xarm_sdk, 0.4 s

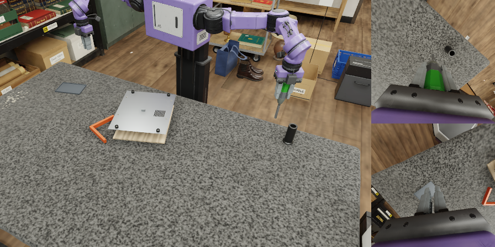R 411 -329 232, 0 0 -100, 0 100 0, 12. L 259 699 271, -1 -2 -100, -60 80 -1, 33. Base. Camera 1252 941 919, -62 -45 -65, -60 80 1
right.set_servo_cartesian([410.6, -329.0, 232.2, 179.9, 0.0, 179.8])
right.set_gripper_position(107)
left.set_servo_cartesian([258.7, 698.9, 270.9, -179.6, -1.1, -143.2])
left.set_gripper_position(301)
base.move(0.0, 0.0, 0.0)

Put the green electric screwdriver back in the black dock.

right.set_servo_cartesian([410.5, -329.4, 231.9, 179.9, 0.0, 179.8])
left.set_servo_cartesian([205.8, 767.6, 272.0, -179.7, -0.9, -135.2])
left.set_gripper_position(210)
base.move(-0.1, 0.0, 0.0)
